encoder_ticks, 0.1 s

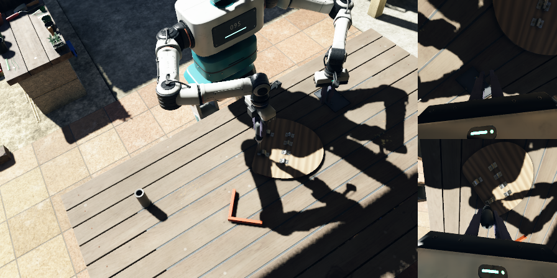R joints 97 30 -96 98 -84 87 -22, 460 -108 182, 0 0 -100, 100 -1 0, 31. L joints 64 54 -72 106 -105 92 21, 436 264 80, -2 0 -100, -48 -88 1, 14. Torso joints 360. Base. Camera 1113 -584 1287, -54 21 -81, 51 85 -12
3149,2385,959,3159,1088,3036,1797,31,2772,2657,1229,3248,854,3090,2285,14,360,0,0,2048

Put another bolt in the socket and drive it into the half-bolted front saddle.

3151,2389,960,3168,1089,3036,1802,22,2755,2681,1254,3219,878,3111,2508,14,360,0,0,2048
